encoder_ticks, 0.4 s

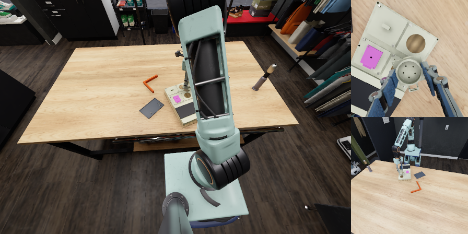R joints -21 37 -29 97 22 52 99, 546 -1 883, 0 0 -100, 90 -43 0, 50. Torso joints 307. Base. Camera -14 129 1427, 50 -5 -87, -9 -100 0
1806,2467,1715,3149,2296,2642,3176,50,307,0,0,2048

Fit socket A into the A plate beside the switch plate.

1779,2468,1653,3183,2376,2667,3433,42,307,0,0,2048
